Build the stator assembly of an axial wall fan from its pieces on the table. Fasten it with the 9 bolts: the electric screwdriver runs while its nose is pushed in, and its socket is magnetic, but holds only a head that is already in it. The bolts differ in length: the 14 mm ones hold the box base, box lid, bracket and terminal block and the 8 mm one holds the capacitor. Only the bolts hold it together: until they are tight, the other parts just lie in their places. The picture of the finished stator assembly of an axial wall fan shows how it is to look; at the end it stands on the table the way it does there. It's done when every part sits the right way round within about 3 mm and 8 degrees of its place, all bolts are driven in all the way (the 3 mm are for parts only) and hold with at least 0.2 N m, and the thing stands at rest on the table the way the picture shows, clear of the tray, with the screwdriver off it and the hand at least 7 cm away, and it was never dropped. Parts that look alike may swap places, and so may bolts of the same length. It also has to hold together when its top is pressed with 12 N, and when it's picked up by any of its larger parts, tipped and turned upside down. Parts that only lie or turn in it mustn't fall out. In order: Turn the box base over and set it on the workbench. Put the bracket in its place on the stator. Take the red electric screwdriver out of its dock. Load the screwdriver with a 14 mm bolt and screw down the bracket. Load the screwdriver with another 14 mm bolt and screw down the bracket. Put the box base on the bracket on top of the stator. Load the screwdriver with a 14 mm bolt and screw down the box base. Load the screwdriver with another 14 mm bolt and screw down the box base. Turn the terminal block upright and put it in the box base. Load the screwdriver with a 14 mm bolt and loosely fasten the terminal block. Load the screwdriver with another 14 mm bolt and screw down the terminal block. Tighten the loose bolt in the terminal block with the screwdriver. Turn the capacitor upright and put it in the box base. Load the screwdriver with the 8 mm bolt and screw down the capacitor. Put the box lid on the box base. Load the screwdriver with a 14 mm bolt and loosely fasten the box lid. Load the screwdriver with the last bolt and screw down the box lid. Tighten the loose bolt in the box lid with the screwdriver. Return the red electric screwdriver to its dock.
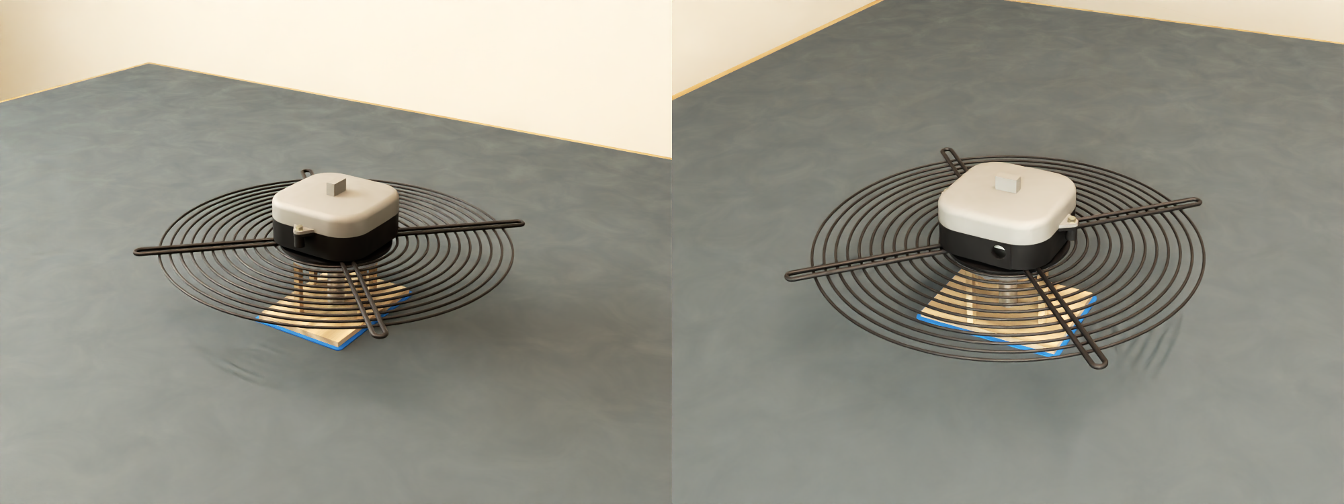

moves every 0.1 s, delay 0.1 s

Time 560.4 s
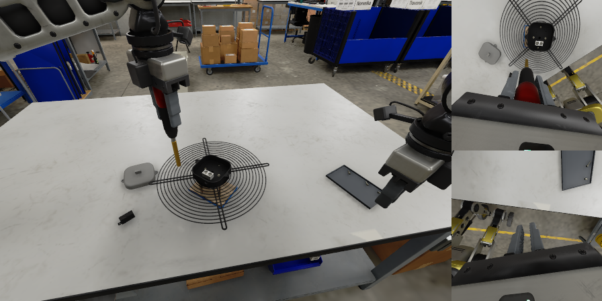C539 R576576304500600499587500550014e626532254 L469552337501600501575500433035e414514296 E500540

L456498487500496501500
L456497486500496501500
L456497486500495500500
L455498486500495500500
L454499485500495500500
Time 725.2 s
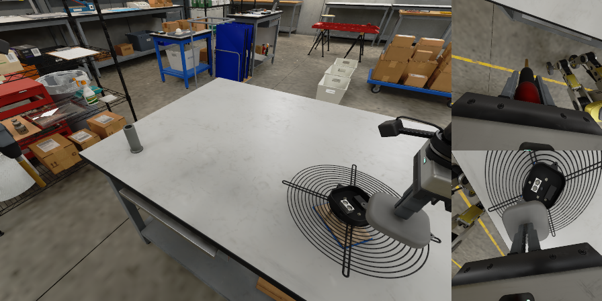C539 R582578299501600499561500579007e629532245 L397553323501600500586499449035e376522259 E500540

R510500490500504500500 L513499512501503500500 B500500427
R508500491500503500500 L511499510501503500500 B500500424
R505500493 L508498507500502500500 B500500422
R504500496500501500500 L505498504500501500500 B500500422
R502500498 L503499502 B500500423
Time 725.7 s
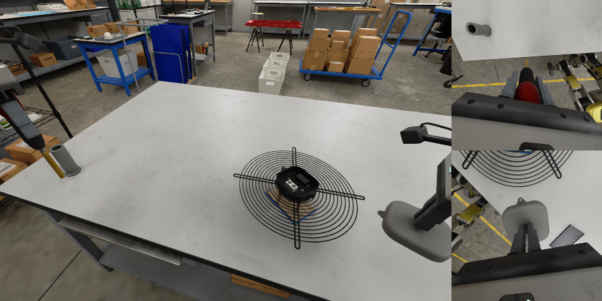C539 R587578294500600499566500576007e630530237 L404553329500600500583500444035e379521265 E500540

R500499500 L500499499 B500500427
R497499502500499500500 L496499496500499500500 B500500432
R495500505500498500500 L493499494500498500500 B500500438
R493500507500498500500 L490499492500498500500 B500500446
R492500509500497500500 L488499489500497500500 B500500456
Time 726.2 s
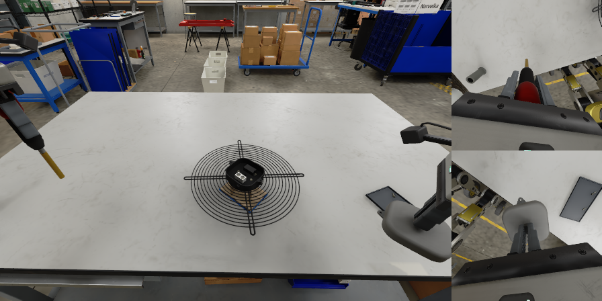C539 R586578295500600500565500576007e630530238 L403553328500600500583500445035e379521264 E500540

R489500511500496499500 L485499486500496500500 B500500466
R487500513500496499500 L484499484500496500500 B500500477
R486499514500495500500 L483499483500495499500 B500500488
R486499513500495500500 L482499482500495499500
R488500511500496500500 L484499484500496500500
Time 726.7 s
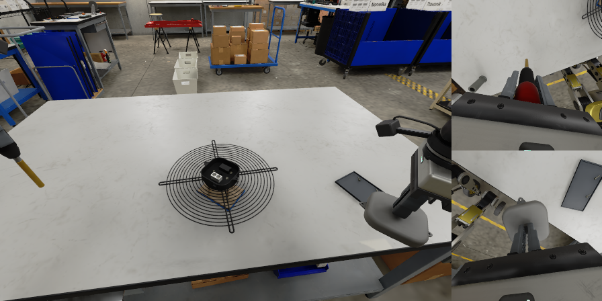C539 R580578301501600499559500581007e628532248 L395553321500600500587500451035e375523256 E500540

R491500508500497500500 L490499489500497500500
R496500504 L496499494
R499500501
hold
L500499500
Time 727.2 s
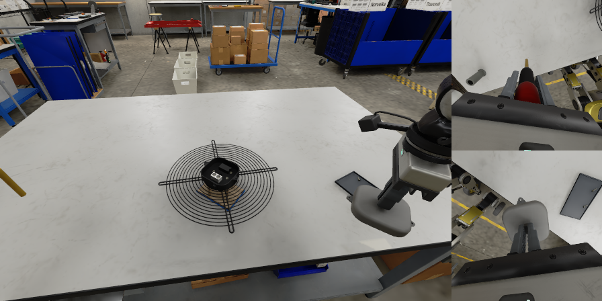C539 R577578305501600499556500583007e626534254 L390553316501600500589499455035e373524251 E500540

R500500500
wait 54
R499500500
R494499503
R486499508
R475499514
R464499518
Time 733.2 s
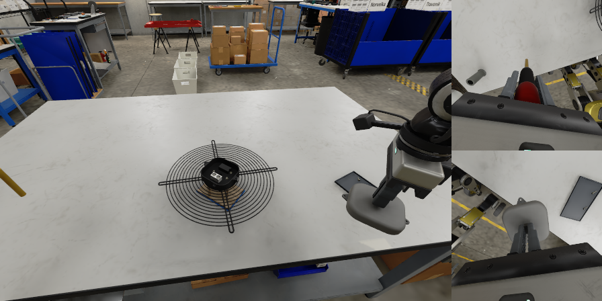C539 R574578307501600499556500583007e625534258 L390553316501600500589499455035e373524251 E500540

R458499521
R455499522501501500500
R455498523
R455497523
R456496523
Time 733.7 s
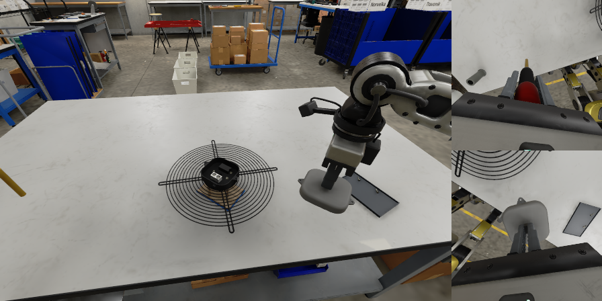C539 R552577318501600500556500583007e610537280 L390553316501600500589500455035e373524251 E500540

R456496524
R456496524e461488527
R456497524501501501500e460482524
R456499524
R457501523
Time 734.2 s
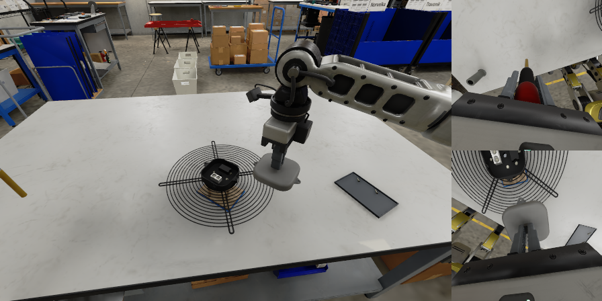C539 R527576331501600500557500582007e589534297 L390554316501600500589499455035e373524250 E500540

R459501522
R460501521
R463504520
R467506518
R474505513
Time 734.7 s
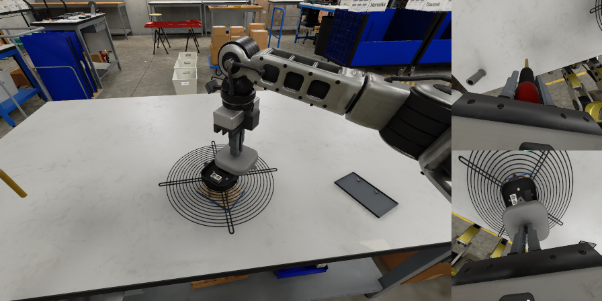C539 R505577342501600500557500582007e565532304 L390554316501600500589500455035e373524250 E500540

R482503508
R492502504
R498501502500500500500
hold
hold
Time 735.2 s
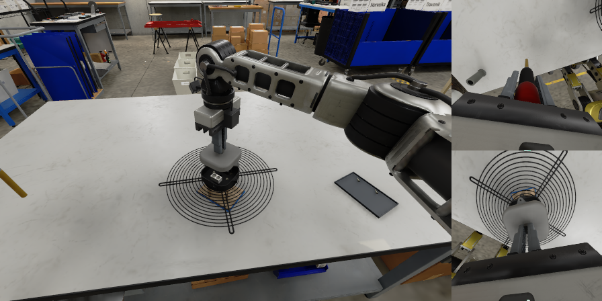C539 R497579347501600500557499582007e554532304 L390553316501600500589499455035e373524250 E500540

hold
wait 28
R500502500
R500508500500501500500
R500516500
R499522500
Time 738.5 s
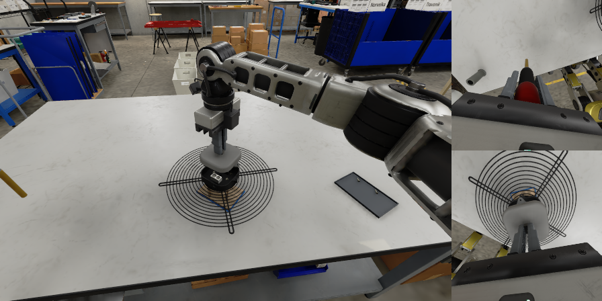C539 R497581347501600500558499582007e554532304 L390554316501600500589499455035e373524250 E500540

R499523500
R499520500
R500514500500501500500
R500507500
hold
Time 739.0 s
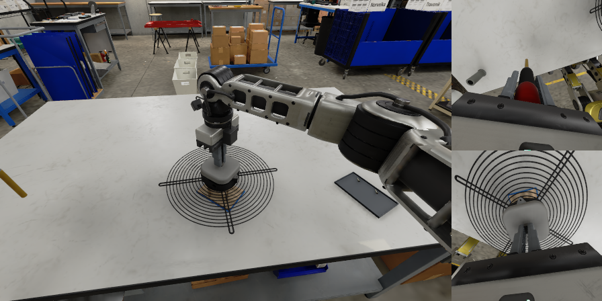C539 R496591347501600500558500581007e554538304 L390554316501600500589499455035e373524250 E500540

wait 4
R499501500
R499503500
R499503500
hold
hold
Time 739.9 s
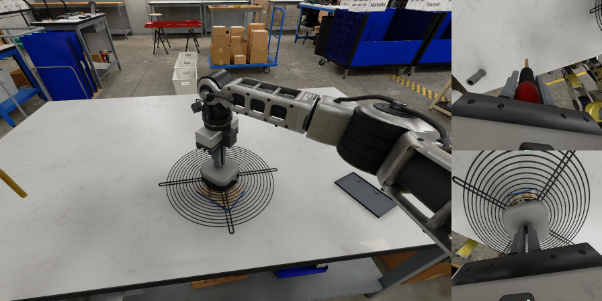C539 R496593347501600500559500581007e554538304 L390554316501600500589499455035e373524250 E500540

hold
hold
R500500500500500500517
hold
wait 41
R500498500 L502499500
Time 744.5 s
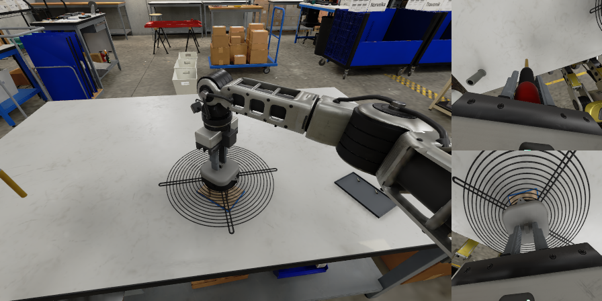C539 R496593347501600500559499581024e553538304 L390554316501600500589499455035e373524250 E500540

R500492500 L508499501500501500500
R500483501 L517499502500502500500
R500470501 L530499502500503500500
R503464501500498500500 L541500502500504500500
R517472502500493500500 L548500502500504500500
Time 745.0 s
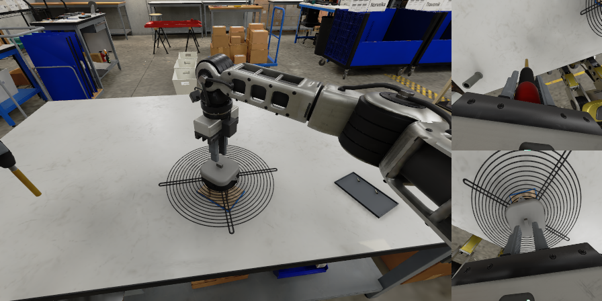C539 R496583347501600500558499581024e553535304 L400554316501600500588500452035e374524253 E500540

R532486504500488500503 L550499501500504500500
R543499504500483500500 L550498502500504500500
R547506504500481500494 L550499502500505499500
R549510504499480500500 L551499503500505499500
R549510505499480500500 L552499503500505500500
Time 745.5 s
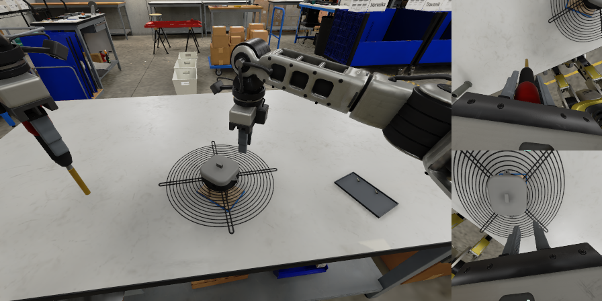C539 R516579349501600500534499594027e568532303 L427554317501600500583500445035e379522265 E500540

R549509507500480500504 L552500503500504500500e523491531
R548509507500481500490 L552501503500504500500
R549510506500481500500 L551500502500505500500
R550511506500480500500 L551499502500505499500
R549509506500480500500 L551498503500504499500e535491527
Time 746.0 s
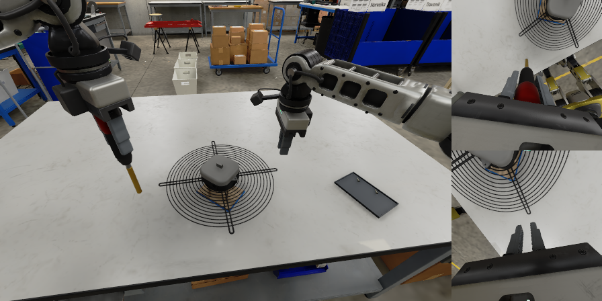C539 R542585352500600500498500600017e586534298 L455554319500600500578500438035e393518283 E500540

R546508506500480499500 L552499503500504500500
R546508507500480499500 L551499502501505500500
R546508508500480500500 L550500501501505500500
R546509506500480500500 L549501501500504499500
R546510505500480500503 L548501501500504499500
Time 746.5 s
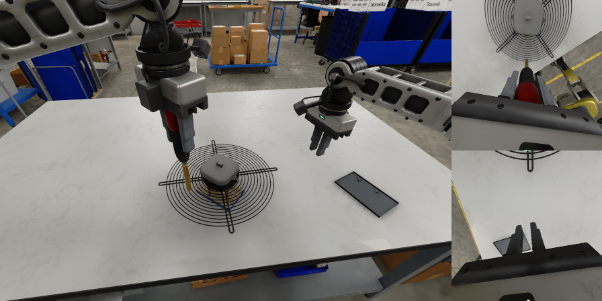C539 R568589356500600499461501592017e598535291 L483554320500600500573500431035e414514296 E500540

R547510505500480500500 L547499501500505500500
R547510506500480500495 L549498501500505500500
R548509505500480500500 L552499500501505500500
R548509504500480500496 L553500500501504499500
R547510505501481499500 L553501502500504499500
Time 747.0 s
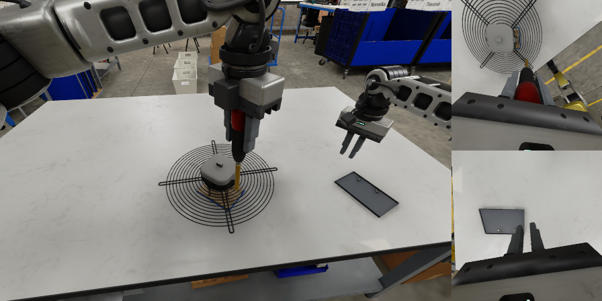C539 R593594358500600499430501572014e602537288 L510554320500600500566500425035e438512302 E500540

R543513506501482499500 L551502504500505500500
R533517505500485500500 L547502503501505500500
R523522503500489500500 L541501502501504499500
R511527501500493499503 L529500501
R503529500 L517499501501502500500
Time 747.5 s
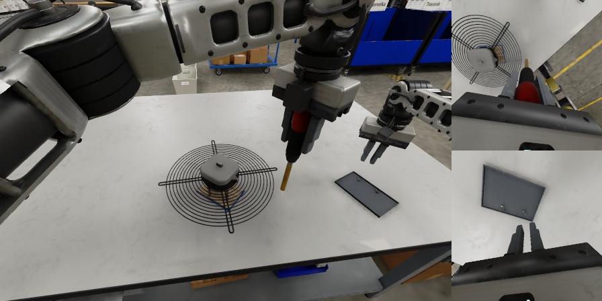C539 R611604361499600499414500550014e599540290 L535555321501600500561499420035e465512300 E500540

R500524501501499499496 L507498501
R500516501 L501498501500500500500
R500507500500500500500
hold
hold
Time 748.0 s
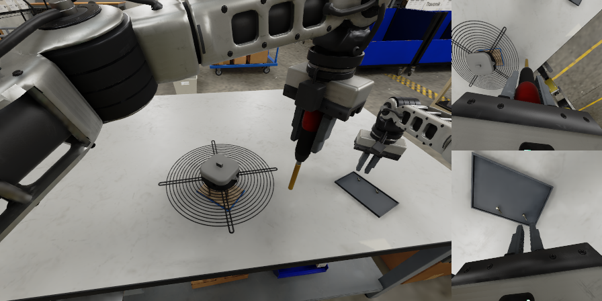C539 R612613361500600499413500549013e595544292 L538555321500600500560500420035e471512298 E500540

hold
R500500500
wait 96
R499501499500501500500
R497506494500502500500
R496511489500503500500
R496514488
R496514491500502500500
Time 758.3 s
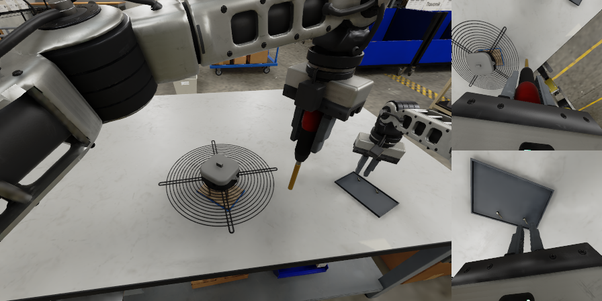C539 R611615358500600499414500551013e599546289 L538555321500600500560500420035e471512298 E500540

R498512495
R500508499
R500504500
R499502500
R499501500500500500487
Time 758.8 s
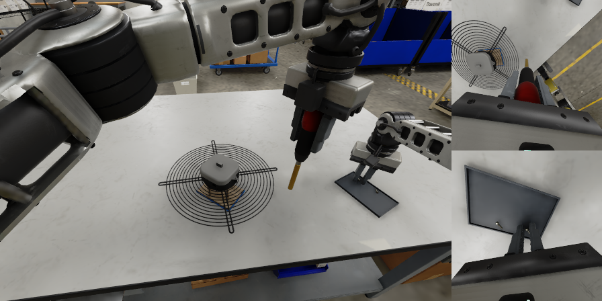C539 R610620356500600499415501553013e601548287 L538555321500600500560500420035e471512298 E500540

hold
hold
hold
hold
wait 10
R500499499
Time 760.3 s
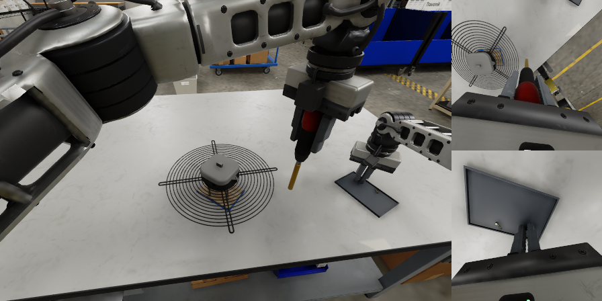C539 R610620356500600499415500553006e601548287 L538555321500600500560500420035e471512298 E500540

R500497498500502500500
R497495496500509500500
R492496492500518500500
R491500491500520500500
R495504494500513501500
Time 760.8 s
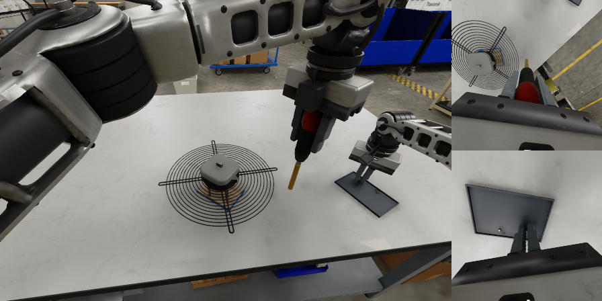C539 R607619354501600499426501567006e604547284 L538555321500600500560500420035e471512298 E500540

R498504498
hold
R500500500500500500514
R500500500500500500507
hold
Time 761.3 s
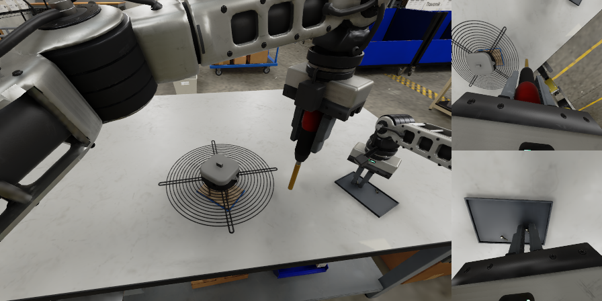C539 R607620352500600499431500573020e605548283 L538555321500600500560500420035e471512298 E500540

hold
hold
R500499500
R501498501
R503498504
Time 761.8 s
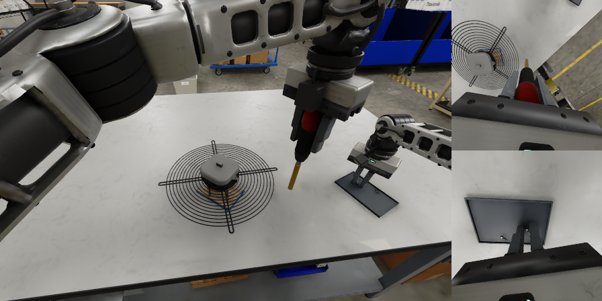C539 R607620353500600499431500572013e605548283 L538555321500600500560500420035e471512298 E500540

R505499506
R506500506
R506501504
R503502502
R502503501
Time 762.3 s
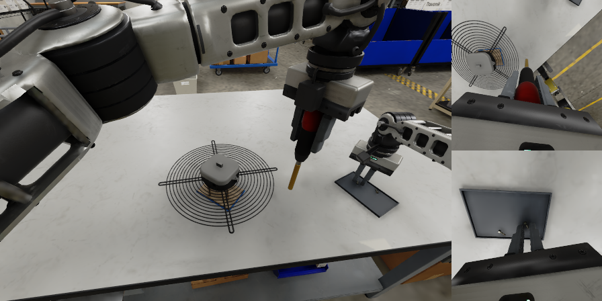C539 R609620355500600499431500572013e602548285 L538555321500600500560500420035e471512298 E500540

hold
R500502500
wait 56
R500501500
R500500500
R500499500
hold
R501500501
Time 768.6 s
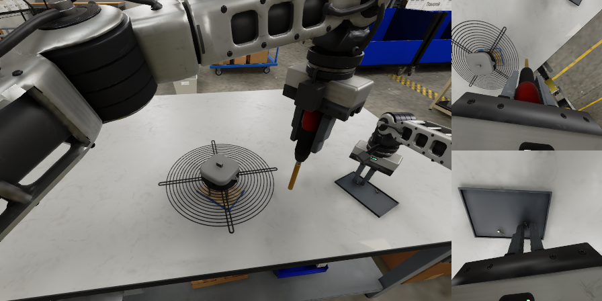C539 R609620355500600499431500572013e602548286 L538555321500600500560500420035e471512298 E500540

R501501501
R499502500
hold
hold
hold
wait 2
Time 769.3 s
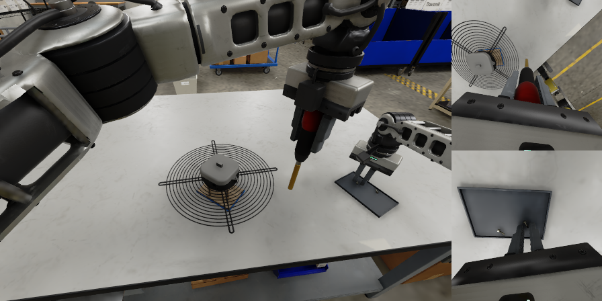C539 R610620355500600500431500573013e602548286 L538555321500600500560500420035e471512298 E500540

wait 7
R499501500500500500487
hold
hold
hold
hold
hold
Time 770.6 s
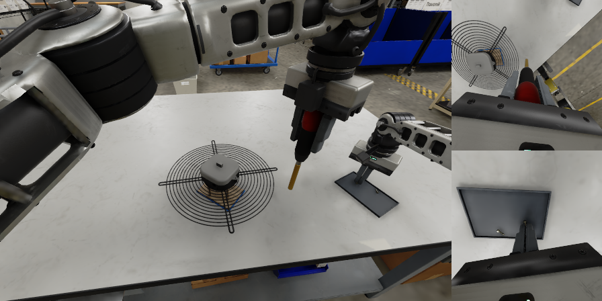C539 R609620356500600500431500573001e602548286 L538555321500600500560500420035e471512298 E500540

hold
hold
hold
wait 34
R500497499
R500488499
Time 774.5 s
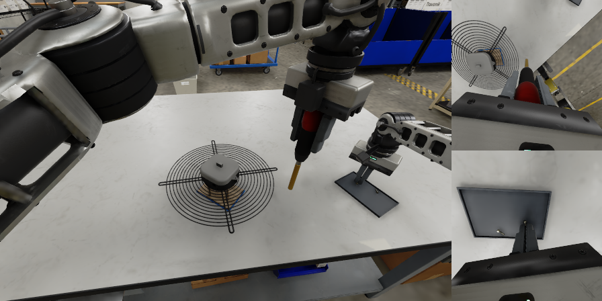C539 R609620356500600500431500573002e602548286 L538555321500600500560500420035e471512298 E500540

R496478498500501502500
R489471496500504507500 L500499499
R478474491500508514500
R465484483499512522500
R457491476497515528500
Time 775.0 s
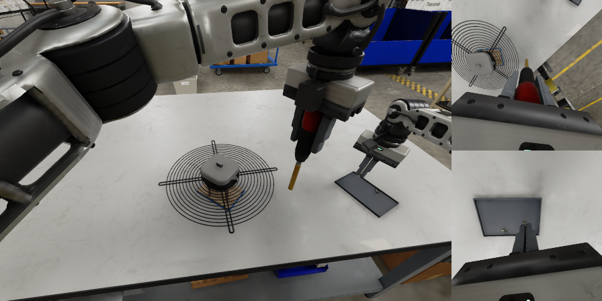C539 R604610353490599500436493577002e608544282 L538555321500600500560500420035e471512298 E500540

R454491474496515531500
R453488474494515531500
R453487475492514531500
R454488475491513532500
R455489476490512532500
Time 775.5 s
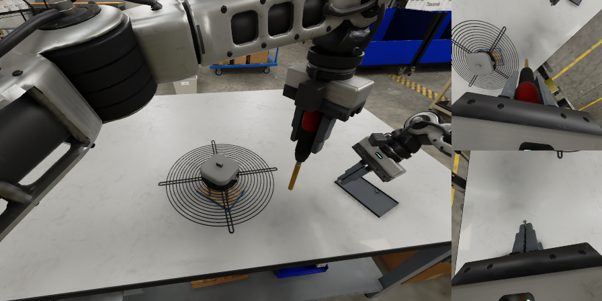C539 R580604340441581502469475592002e617548268 L538555321500600500560500420035e471512298 E500540

R456488477488511532500
R457488478487509531500e503512485
R458488479487508530500
R459488479487506529500
R463490482489503525500
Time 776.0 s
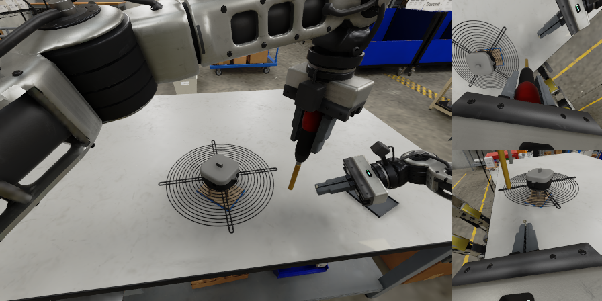C539 R556597328407536504500487599002e620555258 L538555321500600500560500420035e471512298 E500540

R468493489493502516500
R474496495496501508500
R481498498
R489499500500500501500
R495500500
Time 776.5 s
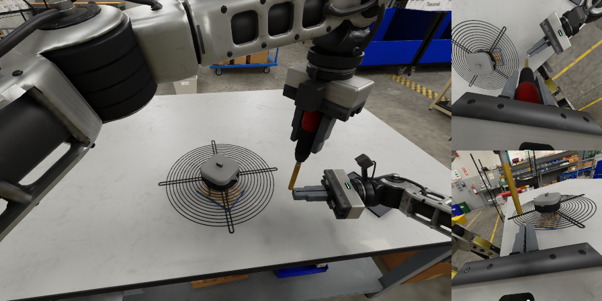C539 R540594323401511505505500600002e618562256 L538555321500600500560500420035e471512298 E500540

hold
hold
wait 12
R499499499
R497496498
R495494497
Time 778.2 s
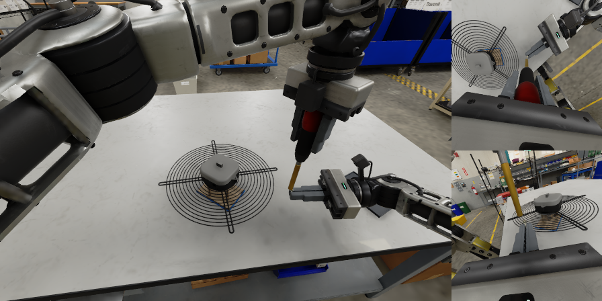C539 R539594323401510505505500600002e617562257 L538555321500600500560500420035e471512298 E500540

R496494498
R498495500
R500495501
R500495500
R500496501
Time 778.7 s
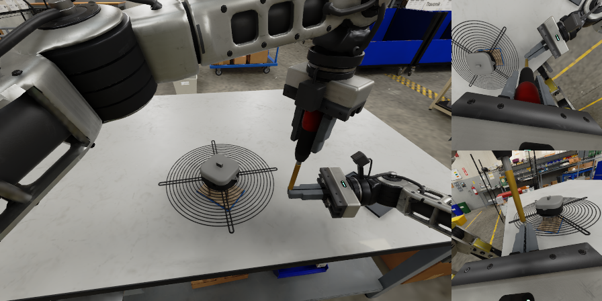C539 R538591322401511505505500600002e618561256 L538555321500600500560500420035e471512298 E500540

hold
R499497500 L500502500
R499497498
R500498498
R501498498 L500502500500497500500
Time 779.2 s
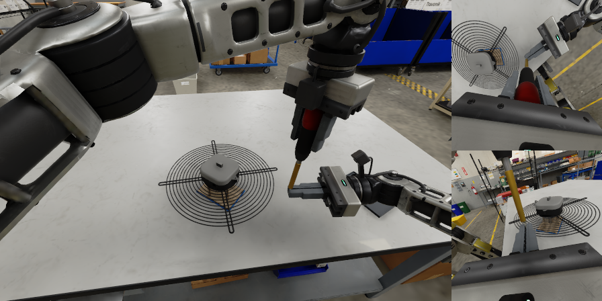C539 R537591322401511505505500600002e618561256 L538554321500600500560500420035e471512298 E500540

R502498500 L500502500500485500500
R501498502 L500502500500473500500
R499498502 L500502501500468500500
R498498501 L500502500500467500500
R499498499 L500501500500467500500
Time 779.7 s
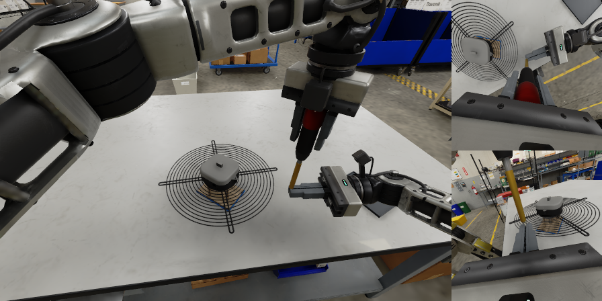C539 R538590322401511505505500600001e618561256 L538554322501600500582499443035e471511298 E500540

R500498498 L501501500500467500500
R502499499 L501502501500467500500
R502499500 L501502501500467500500
L500501501500467500500
L499501500500467500500
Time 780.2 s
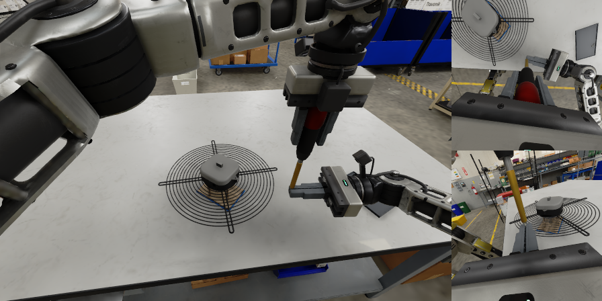C539 R538590322401511505505500600001e619561256 L538554322501600500600499501035e471510297 E500540

R499500500 L499502499499467500500
L500502500499467500500
L501501500499467500500
R501499500 L501500500500473500500
R500499501 L500500499500492499500
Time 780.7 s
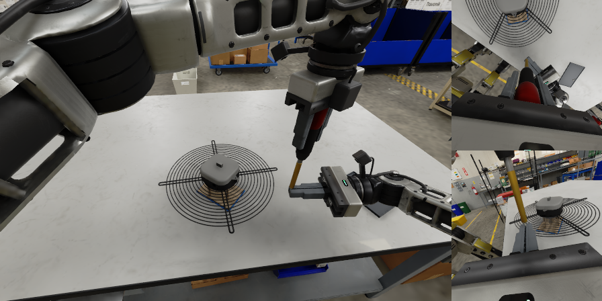C539 R538590322401511505505500600001e618561256 L538554322500600500581500559035e471509297 E500540

L500500499500507499500
L500501499500503500500
R500499500 L500501499499494500500
L500500499499499500500
L500500499499507500500
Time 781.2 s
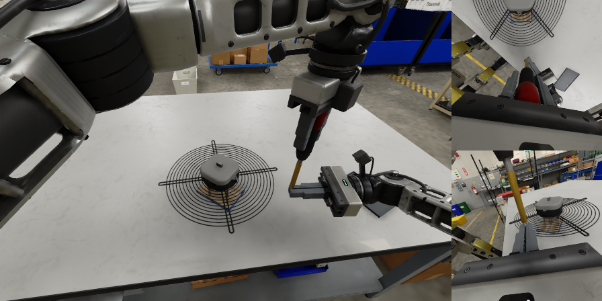C539 R538590322401511505505500600002e618561256 L538554322500600501576499565035e471509297 E500540

R500499500 L500501499499504500500
L499501499499498499500
R500500500
R500501500 L500500499499500500500
hold
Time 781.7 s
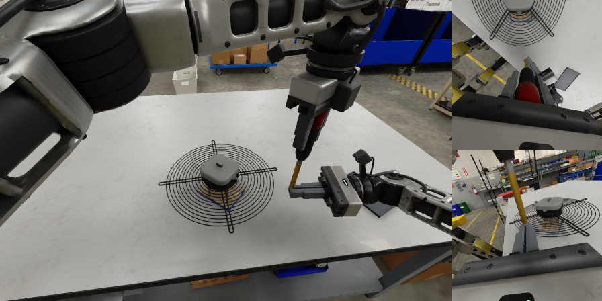C539 R538590322401511505505500600002e619561256 L538554322501600501577499563035e470509297 E500540

hold
hold
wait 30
R501500500500500500514
R501500500500500500512
hold
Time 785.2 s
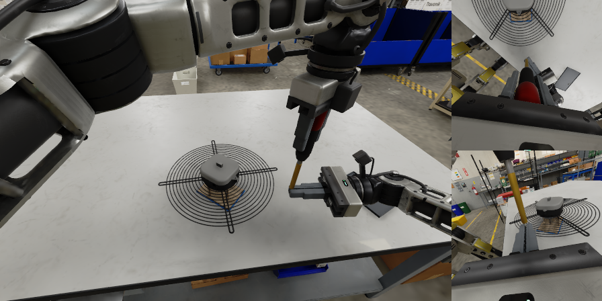C539 R538590322401510505505500600003e618561256 L538554322501600501578499563035e470509297 E500540

hold
R502500500 L498498501500502500500
R513500499 L493492505501506500500
R526500500501500497500e507488496 L487486509501512500500
R538501506507498488500 L484489510500523500500
